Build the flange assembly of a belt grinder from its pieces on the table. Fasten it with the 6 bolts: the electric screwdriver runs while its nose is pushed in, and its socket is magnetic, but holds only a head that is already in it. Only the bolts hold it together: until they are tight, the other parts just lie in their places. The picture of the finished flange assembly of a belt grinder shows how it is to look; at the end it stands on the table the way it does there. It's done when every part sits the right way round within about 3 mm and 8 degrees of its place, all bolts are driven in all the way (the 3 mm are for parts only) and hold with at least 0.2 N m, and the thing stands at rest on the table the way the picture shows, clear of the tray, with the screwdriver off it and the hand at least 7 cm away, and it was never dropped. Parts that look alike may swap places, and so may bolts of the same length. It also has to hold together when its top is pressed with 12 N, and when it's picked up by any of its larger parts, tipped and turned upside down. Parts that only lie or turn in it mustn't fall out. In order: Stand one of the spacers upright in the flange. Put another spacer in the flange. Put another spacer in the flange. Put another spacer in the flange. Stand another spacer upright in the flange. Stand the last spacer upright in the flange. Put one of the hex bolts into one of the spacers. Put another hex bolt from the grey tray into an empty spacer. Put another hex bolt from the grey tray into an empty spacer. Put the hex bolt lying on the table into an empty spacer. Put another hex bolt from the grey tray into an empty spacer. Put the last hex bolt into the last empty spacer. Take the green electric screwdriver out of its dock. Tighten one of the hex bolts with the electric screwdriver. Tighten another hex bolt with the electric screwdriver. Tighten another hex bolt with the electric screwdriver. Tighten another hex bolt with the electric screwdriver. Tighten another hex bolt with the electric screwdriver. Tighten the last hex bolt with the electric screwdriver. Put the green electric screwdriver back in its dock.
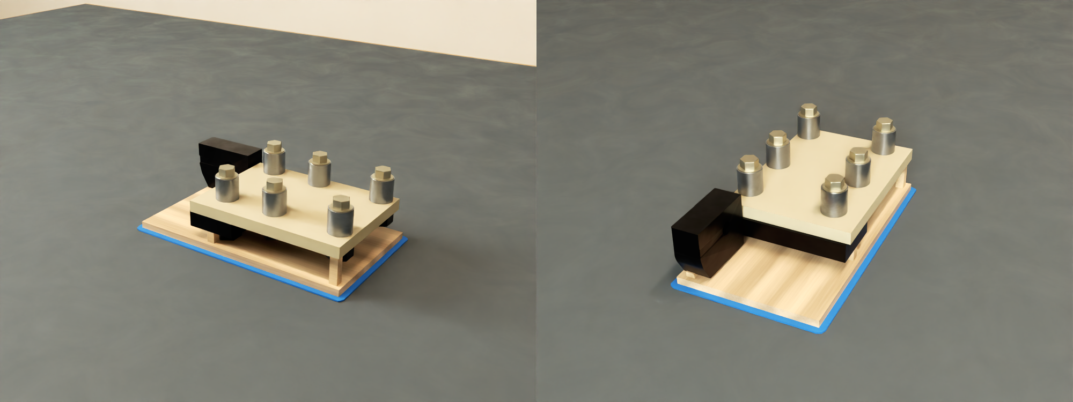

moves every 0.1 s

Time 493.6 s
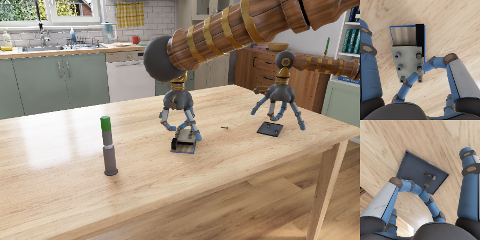C522 R614620539501600500573499568000t500493661i627500671m500507661r373500672e712552503 L498619509500600500418500442021t500520662i644500660m500480663r356500659e493527406

hold
Li503500497r497500497
Lr497500497
Lr497500497
Li504500497r497500497
Lr497500497
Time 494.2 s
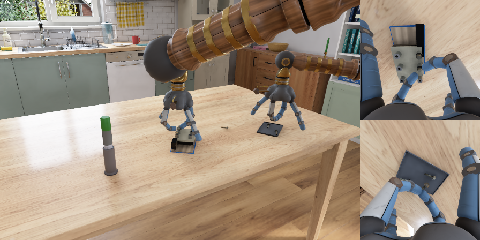C522 R614620539501600500573499568000t500493661i627500671m500507661r373500672e712552503 L498619509500600500418500442021t500520662i644500660m500480663r359500662e493527406

Li503500497r497500497
Li501500499
Lr497500497
Lr497500497
Lr497500497
hold
